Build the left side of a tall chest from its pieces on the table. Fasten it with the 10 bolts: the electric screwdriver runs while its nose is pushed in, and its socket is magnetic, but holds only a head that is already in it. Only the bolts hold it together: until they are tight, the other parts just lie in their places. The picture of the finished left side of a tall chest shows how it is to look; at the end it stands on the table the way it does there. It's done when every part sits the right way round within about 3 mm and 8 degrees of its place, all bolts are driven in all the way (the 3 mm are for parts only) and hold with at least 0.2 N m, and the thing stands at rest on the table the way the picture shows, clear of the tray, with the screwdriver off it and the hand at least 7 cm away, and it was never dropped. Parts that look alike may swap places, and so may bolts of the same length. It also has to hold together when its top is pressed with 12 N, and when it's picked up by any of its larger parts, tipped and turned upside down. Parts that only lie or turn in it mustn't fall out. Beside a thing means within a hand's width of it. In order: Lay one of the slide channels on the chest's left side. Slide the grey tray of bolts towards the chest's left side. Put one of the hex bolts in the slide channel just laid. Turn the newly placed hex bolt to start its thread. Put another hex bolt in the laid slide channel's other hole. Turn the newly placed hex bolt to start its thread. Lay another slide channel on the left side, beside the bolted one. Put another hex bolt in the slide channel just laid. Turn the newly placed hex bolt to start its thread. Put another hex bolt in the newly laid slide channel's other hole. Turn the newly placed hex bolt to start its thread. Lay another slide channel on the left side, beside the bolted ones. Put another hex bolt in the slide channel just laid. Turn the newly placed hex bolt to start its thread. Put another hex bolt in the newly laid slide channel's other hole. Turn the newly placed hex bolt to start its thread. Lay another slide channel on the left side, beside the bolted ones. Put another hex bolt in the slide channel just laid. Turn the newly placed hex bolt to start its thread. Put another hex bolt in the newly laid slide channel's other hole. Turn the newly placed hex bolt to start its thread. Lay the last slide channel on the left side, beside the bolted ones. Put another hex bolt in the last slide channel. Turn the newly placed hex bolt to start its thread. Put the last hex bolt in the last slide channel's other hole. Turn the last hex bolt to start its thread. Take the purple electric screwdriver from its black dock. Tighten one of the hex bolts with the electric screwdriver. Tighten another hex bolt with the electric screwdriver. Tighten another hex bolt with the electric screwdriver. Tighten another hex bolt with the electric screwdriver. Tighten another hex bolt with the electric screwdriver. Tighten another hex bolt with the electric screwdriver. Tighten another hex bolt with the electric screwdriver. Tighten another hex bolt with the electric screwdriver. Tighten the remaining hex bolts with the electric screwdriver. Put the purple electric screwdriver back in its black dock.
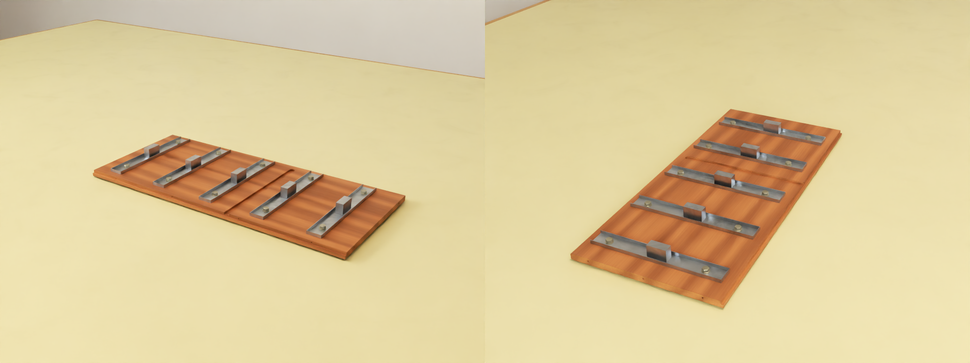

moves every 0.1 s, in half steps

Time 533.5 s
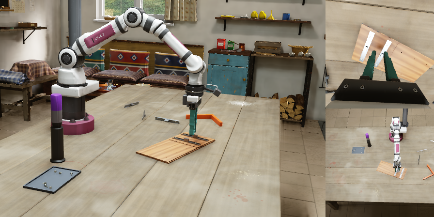C514 R530608595501600500476500403022

R465482590501450502500
R464486592501444502500
R464490592501438502500
R465496594501436502500
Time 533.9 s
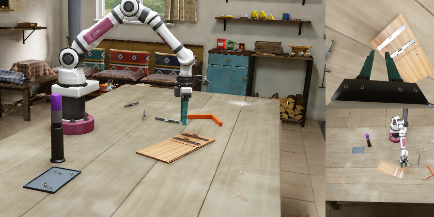C514 R522605614501600499518499402031

R465500594501436502500
R465502594501436502500
R464506592501438502500
R464510592501440502500
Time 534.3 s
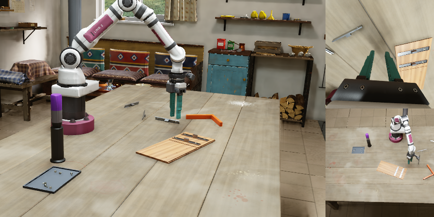C514 R514605634501600499561498421031

R465512590503444501500
R468514583503454501500
R472518573503464501500
R479526551503474501500
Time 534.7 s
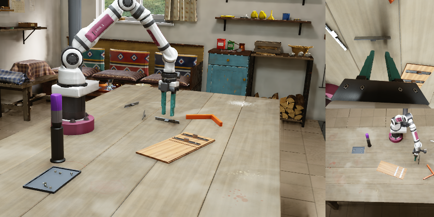C514 R507608652502600499585498447031

R487532531501482502500
R492522515
R498508505503498501500
hold
